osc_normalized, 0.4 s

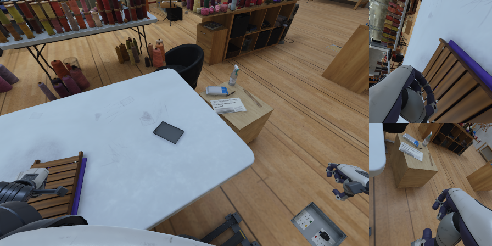R 421 -448 129, 0 0 -100, 100 0 0, 26, tips 16 18 107, 16 76 107, 6 44 75, -10 40 66, -21 39 59. L 202 578 87, -20 39 -90, -90 -44 0, 0, tips 18 -41 106, 19 -53 107, 7 -45 63, -10 -43 56, -22 -42 51. Base. Head 12 49. Camera 126 16 686, 64 14 -76, 21 -98 0

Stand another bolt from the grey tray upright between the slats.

[0.000, 0.000, 0.000, 0.000, 0.000, 0.000, 0.45, 0.000, 0.000, 0.000, 0.000, 0.000, 0.000, 0.000, 0.000, 0.000, 0.000, 0.000, 0.000, 0.000, 0.000, 0.000, -0.228, 0.235, -0.151, 0.000, 0.000, 0.000, 1.00, 0.000, 0.000, 0.000, 0.000, 0.000, 0.000, 0.000, 0.000, 0.000, 0.000, 0.000, 0.000, 0.000, 0.000, 0.000, 0.000, 0.000, 0.000, 0.000, 0.000]
